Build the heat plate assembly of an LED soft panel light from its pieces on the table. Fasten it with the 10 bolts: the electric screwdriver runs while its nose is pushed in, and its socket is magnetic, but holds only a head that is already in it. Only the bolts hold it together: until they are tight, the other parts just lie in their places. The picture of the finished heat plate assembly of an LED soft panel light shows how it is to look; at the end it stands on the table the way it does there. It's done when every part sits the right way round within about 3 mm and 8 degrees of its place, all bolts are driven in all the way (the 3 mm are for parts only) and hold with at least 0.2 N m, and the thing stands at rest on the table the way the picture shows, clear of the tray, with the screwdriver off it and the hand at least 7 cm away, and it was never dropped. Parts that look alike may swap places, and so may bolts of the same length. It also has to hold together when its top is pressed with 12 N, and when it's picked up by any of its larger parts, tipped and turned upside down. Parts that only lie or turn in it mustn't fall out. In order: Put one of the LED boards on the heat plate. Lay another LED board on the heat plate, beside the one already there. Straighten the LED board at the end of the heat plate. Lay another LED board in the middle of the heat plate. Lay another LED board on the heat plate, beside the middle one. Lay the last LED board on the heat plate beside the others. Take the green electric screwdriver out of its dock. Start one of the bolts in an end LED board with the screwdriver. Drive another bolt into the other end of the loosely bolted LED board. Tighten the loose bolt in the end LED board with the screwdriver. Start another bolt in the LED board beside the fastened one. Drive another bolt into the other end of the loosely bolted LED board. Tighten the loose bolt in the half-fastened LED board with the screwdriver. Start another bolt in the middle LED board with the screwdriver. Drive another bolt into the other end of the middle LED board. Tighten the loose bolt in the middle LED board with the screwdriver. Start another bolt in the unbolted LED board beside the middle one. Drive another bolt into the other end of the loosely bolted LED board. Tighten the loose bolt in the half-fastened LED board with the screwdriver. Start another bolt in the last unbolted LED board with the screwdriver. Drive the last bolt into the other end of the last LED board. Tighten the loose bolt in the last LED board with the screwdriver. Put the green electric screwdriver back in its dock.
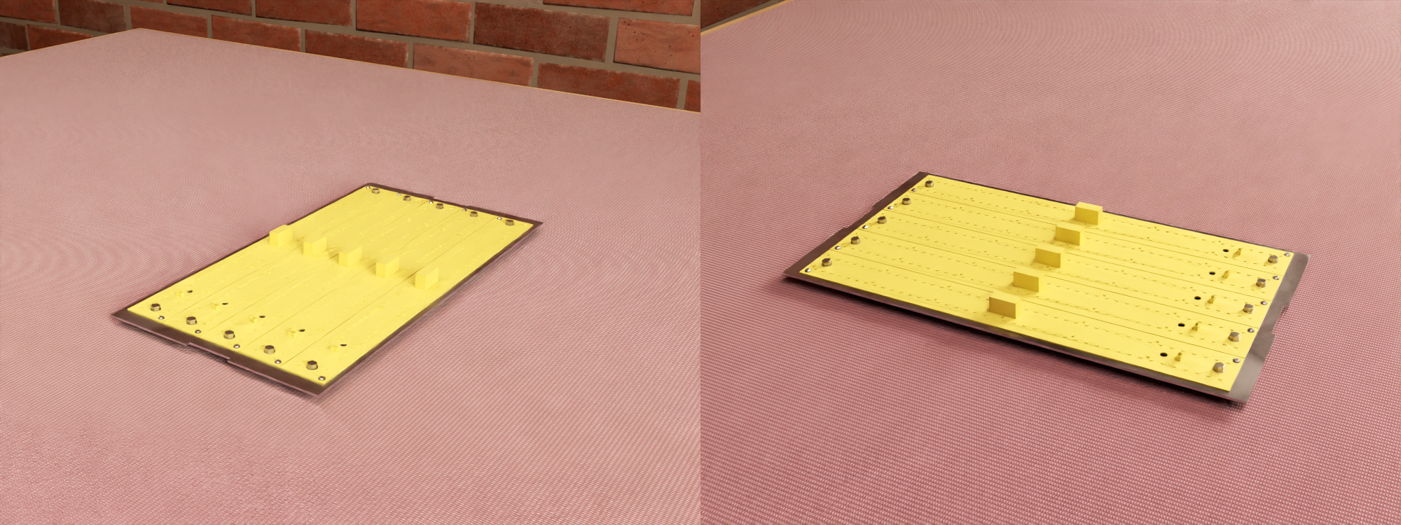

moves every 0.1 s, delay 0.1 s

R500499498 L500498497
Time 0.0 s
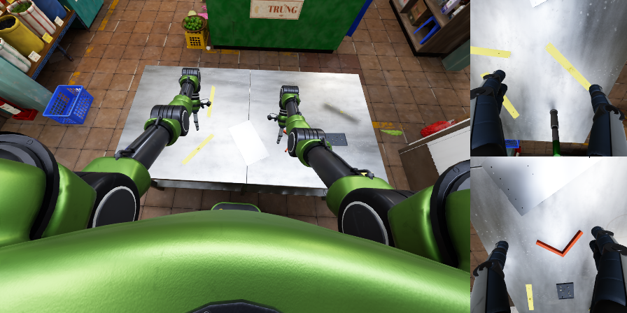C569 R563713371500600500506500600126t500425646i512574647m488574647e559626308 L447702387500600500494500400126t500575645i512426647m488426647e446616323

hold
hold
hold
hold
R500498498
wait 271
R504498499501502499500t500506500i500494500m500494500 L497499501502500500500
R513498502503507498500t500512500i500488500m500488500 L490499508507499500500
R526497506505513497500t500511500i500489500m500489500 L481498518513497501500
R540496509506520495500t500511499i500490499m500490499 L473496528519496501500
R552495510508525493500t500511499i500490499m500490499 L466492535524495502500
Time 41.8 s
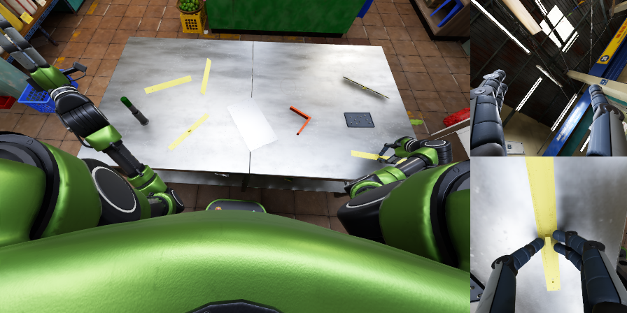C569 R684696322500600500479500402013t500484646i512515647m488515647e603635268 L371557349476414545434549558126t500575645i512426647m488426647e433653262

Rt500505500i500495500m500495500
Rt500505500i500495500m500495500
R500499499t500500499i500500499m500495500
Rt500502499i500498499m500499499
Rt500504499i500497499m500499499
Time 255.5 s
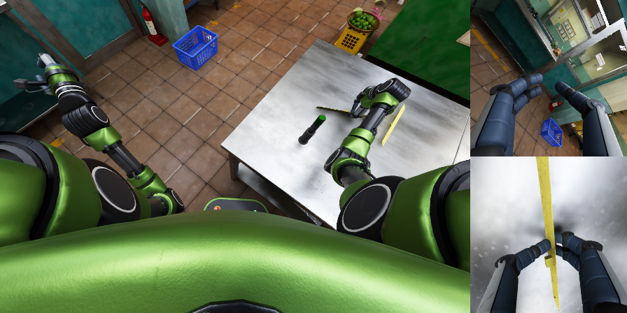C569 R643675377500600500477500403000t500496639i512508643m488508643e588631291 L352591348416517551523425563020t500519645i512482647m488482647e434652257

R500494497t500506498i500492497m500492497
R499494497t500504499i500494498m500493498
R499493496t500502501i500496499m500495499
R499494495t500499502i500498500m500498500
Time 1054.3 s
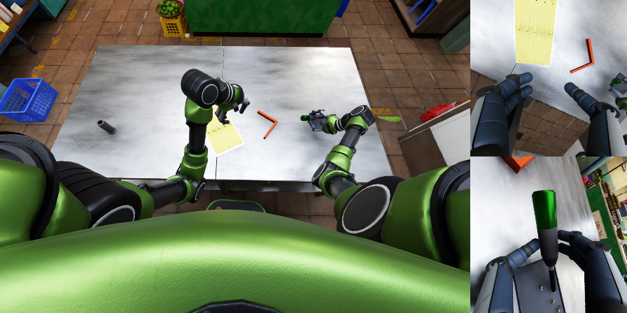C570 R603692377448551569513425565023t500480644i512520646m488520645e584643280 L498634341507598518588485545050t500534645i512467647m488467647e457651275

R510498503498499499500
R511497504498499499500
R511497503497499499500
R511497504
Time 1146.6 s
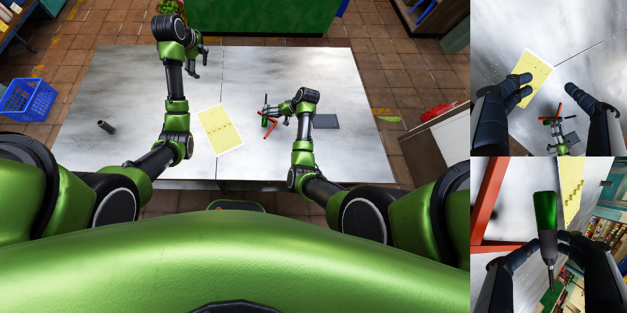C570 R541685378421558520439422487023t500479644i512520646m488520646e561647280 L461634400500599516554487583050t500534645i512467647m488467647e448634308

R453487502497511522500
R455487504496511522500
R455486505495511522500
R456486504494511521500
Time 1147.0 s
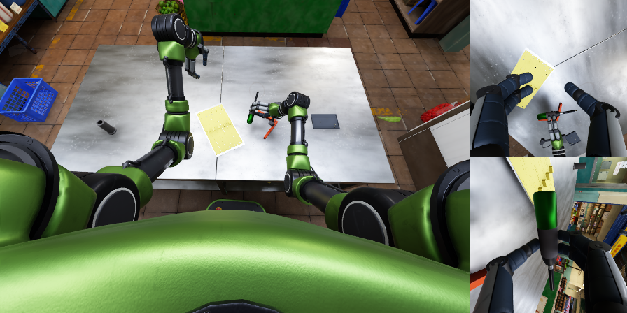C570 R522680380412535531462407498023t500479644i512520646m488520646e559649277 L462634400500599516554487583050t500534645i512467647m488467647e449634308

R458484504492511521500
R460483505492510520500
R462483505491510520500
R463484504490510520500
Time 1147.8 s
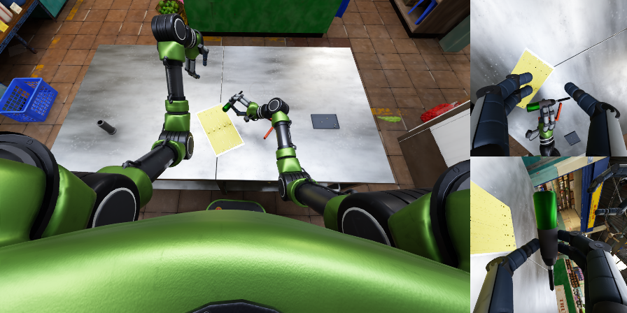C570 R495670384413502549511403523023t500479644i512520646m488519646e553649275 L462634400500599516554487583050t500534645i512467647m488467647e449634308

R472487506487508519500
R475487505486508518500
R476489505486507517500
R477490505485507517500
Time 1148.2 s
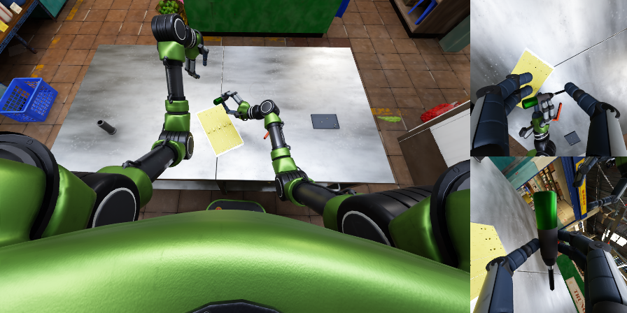C570 R486666387419492558534413536023t500479644i512520646m488519646e551649275 L462634400500599516554487583050t500534645i512467647m488467647e449634308

R477491505485506517500
R479493505484506517500
R480494505484506517500
R481496506483506517500
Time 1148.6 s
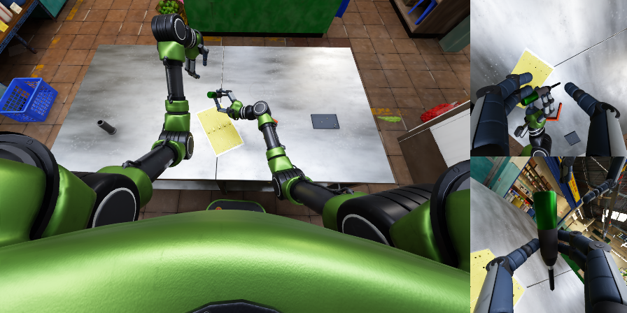C570 R478663389425488566553429547023t500479644i512520646m488519646e548648277 L462634400500599516554487583050t500534645i512467647m488467647e449634308

R481497507483505516500
R482499508483505516500
R483500507483504516500
R485501507483504516500
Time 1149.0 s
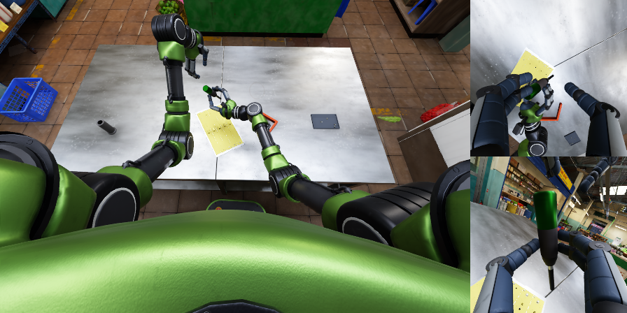C570 R472662392431488572566449555023t500479644i512520646m488519646e546647279 L462634400500599516554487583050t500534645i512467647m488467647e449634308

R485502507482503515500
R486504507482503514500
R486504505483502514500
R488505504485502513500
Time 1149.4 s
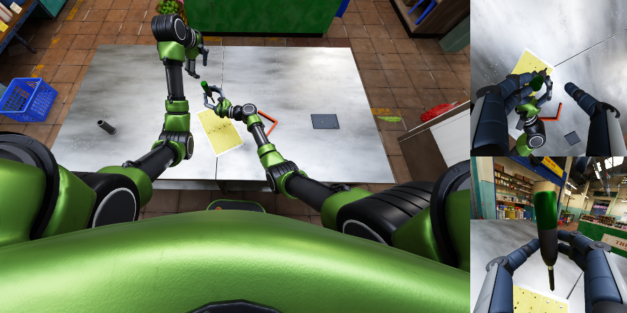C570 R467664395437493577577477560023t500480644i512520646m488520646e543645282 L462634400500599516554486583050t500534645i512467647m488467647e449634308

R490507503487502511500
R493509503489501508500
R496512501493501505500
R498514500
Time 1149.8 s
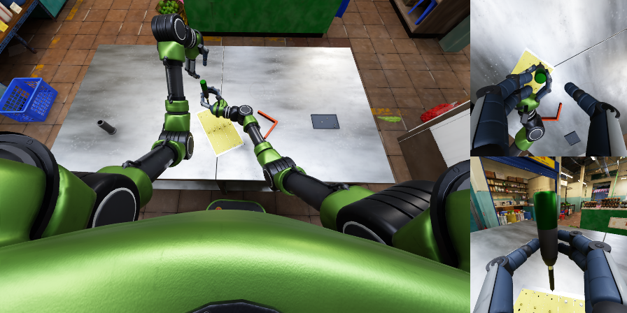C570 R463667397439497579579496561023t500480644i512520646m488520646e540643285 L462634400500599516554486583050t500534645i512467647m488467647e449634308

R500510499
hold
hold
hold
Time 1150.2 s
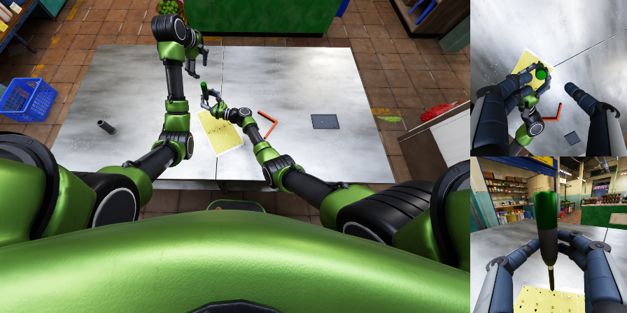C570 R463671397439498580580498561023t500480644i512520646m488520646e539642286 L462634400500599516554486583050t500534645i512467647m488467647e449634308

hold
hold
hold
hold
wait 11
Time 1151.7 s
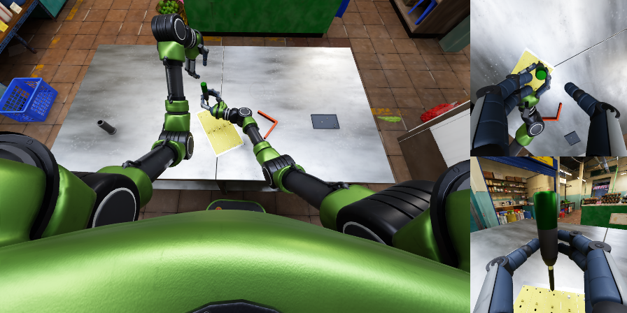C570 R463671397439498580580498560023t500480644i512520646m488520646e539642286 L462634400500599516554486583050t500534645i512467647m488467647e449634308

hold
hold
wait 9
R502499498
R504500498
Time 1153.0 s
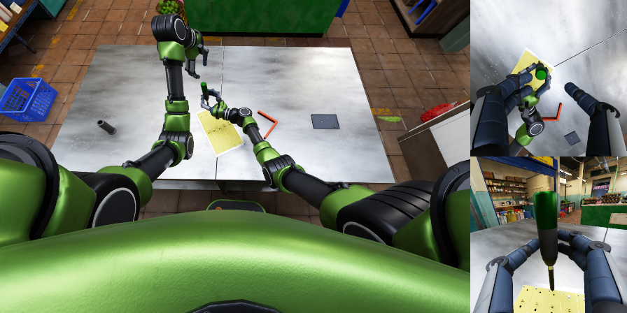C570 R463671397439498580580498560023t500480644i512520646m488520646e539642286 L462634400500599516554486583050t500534645i512467647m488467647e449634308

R504502498
R503503498
hold
R501501498
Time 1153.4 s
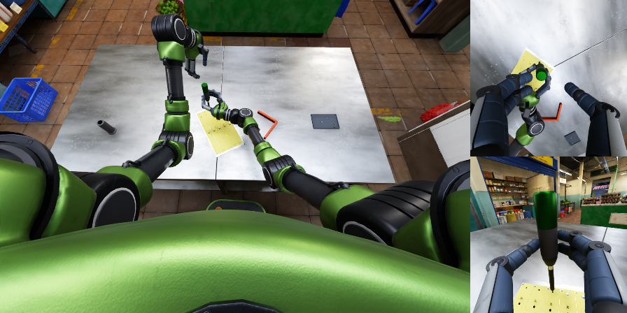C570 R464672396440498580580498560023t500480644i512520646m488520646e540642286 L462634400500599516554486583050t500534645i512467647m488467647e449634308

hold
R500500498
R500500499
R500500499
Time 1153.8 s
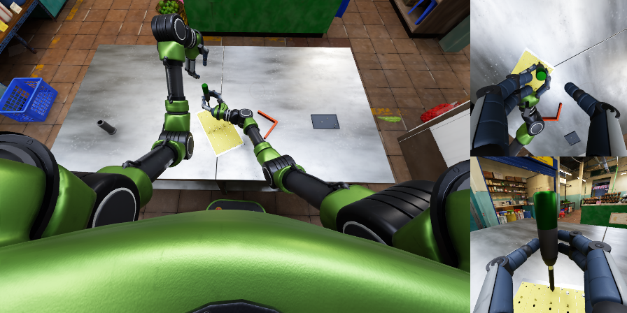C570 R464673396440498580580498560023t500480644i512520646m488520646e540642286 L462634400500599516554486583050t500534645i512467647m488467647e449634308

R500500500
hold
hold
hold
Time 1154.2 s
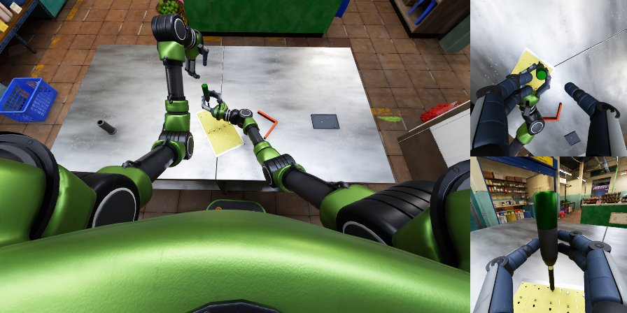C570 R464673397440498580580498560023t500480644i512520646m488520646e539642287 L462634400500599516554486583050t500534645i512467647m488467647e449634308

R500500498
R500501498i500487496
hold
R501501499
R501501499
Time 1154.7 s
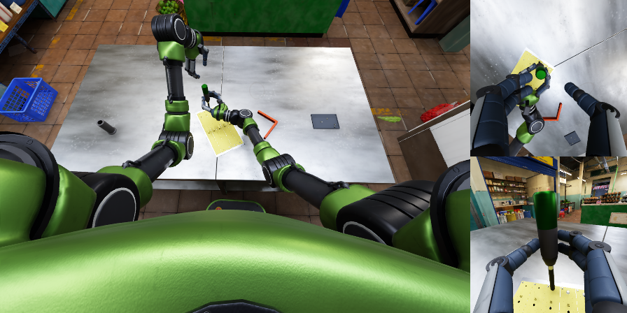C570 R464674396440498580580498560023t500480644i512520646m488520646e539642287 L462634400500599516554486583050t500534645i512467647m488467647e449634308

R501501499
R501501499
R501502499
R501498499
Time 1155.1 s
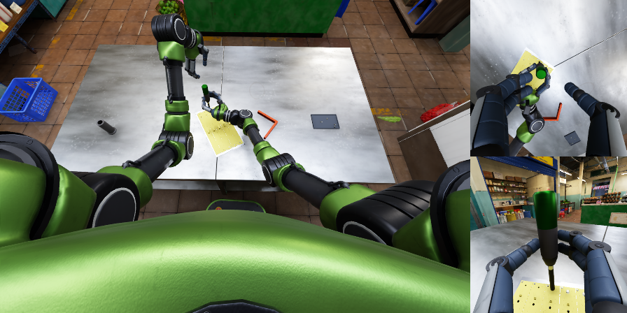C570 R464674396439498580580498560023t500480644i512520646m488520646e539641288 L462634400500599516554486583050t500534645i512467647m488467647e449634308

hold
hold
hold
hold
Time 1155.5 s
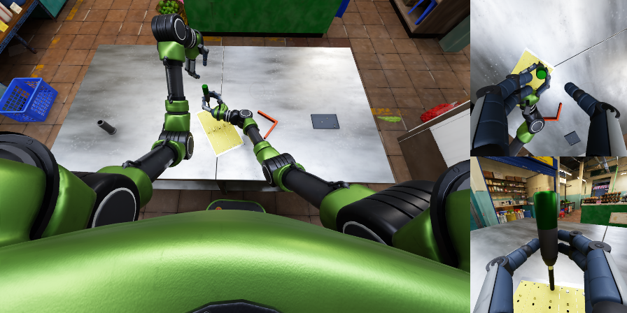C570 R464674397440498580580498560023t500480644i512520646m488520646e539642288 L462634400500599516554487583050t500534645i512467647m488467647e449634308

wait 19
Rm500485494
hold
hold
hold
hold
hold
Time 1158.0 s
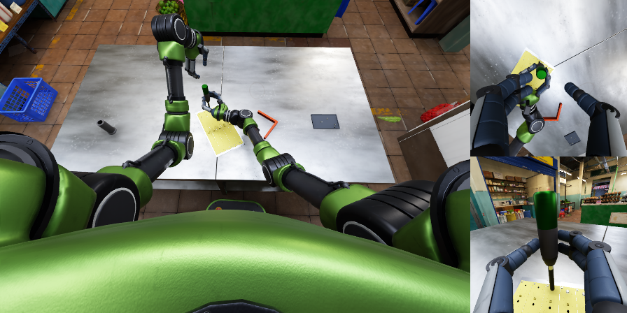C570 R464674397439498580580498560023t500480644i512520646m488520646e539642288 L462634400500599516554486583050t500534645i512467647m488467647e449634308

L501501498
L501511497496500500500
L502524497493500500500
L503537497489500501500
L504545497488500501500
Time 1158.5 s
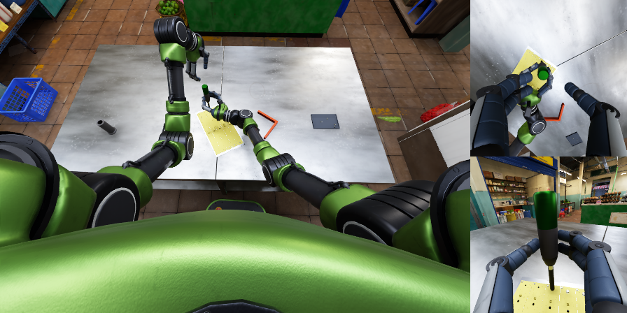C570 R464674397439498580580498560023t500480644i512520646m488520646e539642288 L462639399500599511554491584050t500534645i512467647m488467647e449634308

R501499499 L503545496491500501500
L500540496495500500500
L499531497
L499523498
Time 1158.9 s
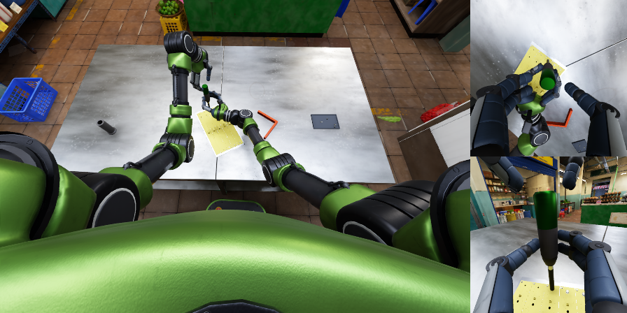C570 R464674396439498580580498560023t500480644i512520646m488520646e539642288 L462654398499600501554500584050t500534645i512467647m488467647e449635306

L501513499
hold
hold
Lt500497500i500503500m500503500
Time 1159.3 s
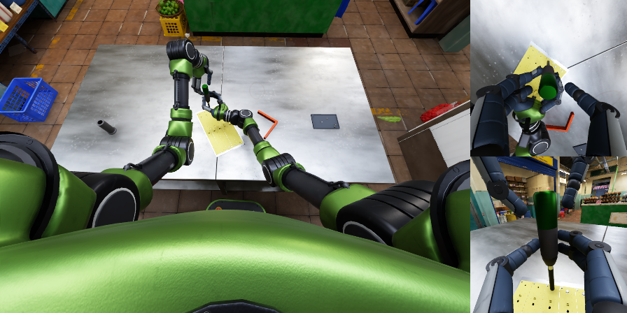C570 R464674397439498580580498560023t500480644i512520646m488520646e539642288 L463658398500600501554500584050t500534645i512467647m488467647e449637304

Lt500492499i500506499m500506499
Lt500482495i500514497m500514497
Lt500474491i500521494m500521494
Lt500500502i500501501m500501501
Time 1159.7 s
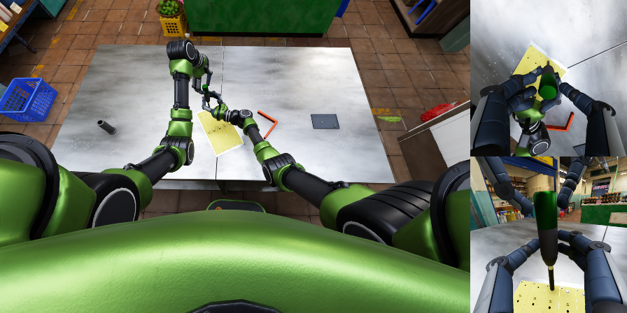C570 R464674397439498580580498561023t500480644i512520646m488520646e539642288 L463658398500600501554500584028t500521643i512477645m488477645e449637304

Lt500508504i500499503
Lt500495500i500502501m500505500
Lt500478492i500516495m500518495
Lt500468484i500524490m500526490
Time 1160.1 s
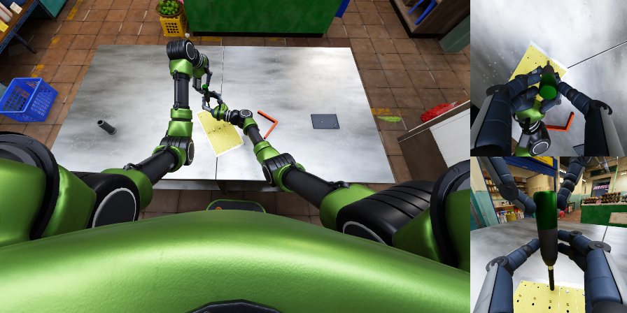C570 R464674397439498580580498561023t500479644i512520646m488519645e539642288 L463658398500600501554500584023t500520644i512481645m488479646e449637304

Lt500473485i500520491
Lt500472486i500520492m500525490
hold
Lt500473486
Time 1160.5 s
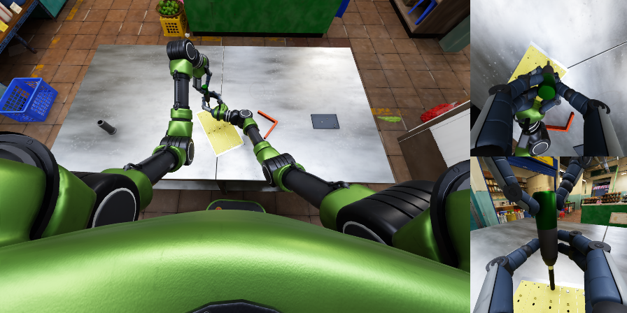C570 R464674396439498579580498561023t500479644i512520646m488520645e539642288 L463659398499600500554500584019t500517643i512484645m488480645e449637304

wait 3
L501499499
L501500499
L502500499
hold
L501500499
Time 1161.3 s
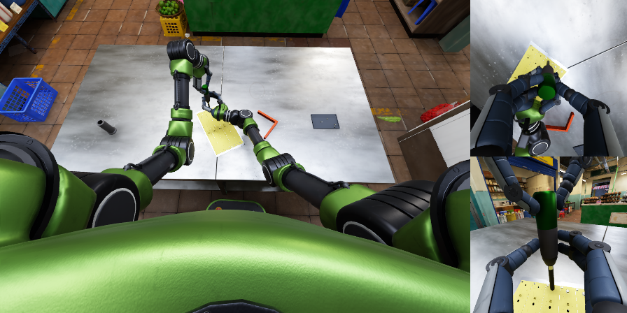C570 R464674397439498580580498561023t500479644i512520646m488520645e539642288 L463659398499600500554500584019t500518643i512484645m488480645e449637304

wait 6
R501501499 L501502499m500526489
R501503499m500485495 L501504499
R501504499 L501505499
R501504499 L500505499
